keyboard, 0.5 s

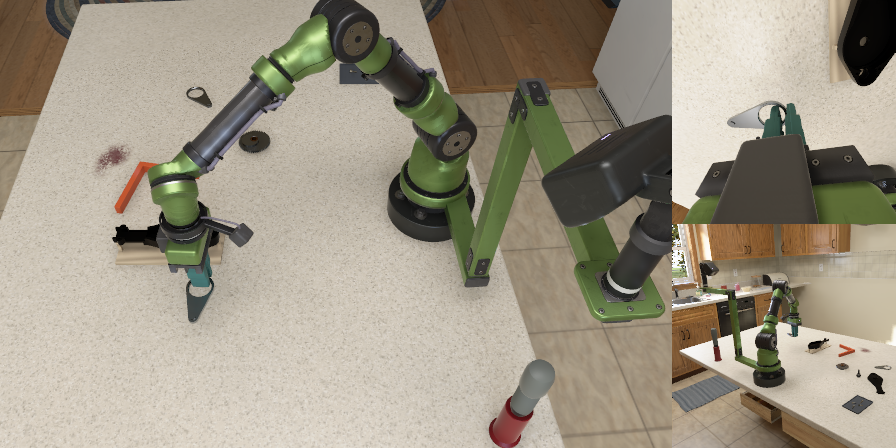R -221 794 552, 0 100 0, 5 0 100, 9. Camera 891, 0 77 64, 100 0 0

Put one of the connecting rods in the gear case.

> a18 f1 w50 e34 x9
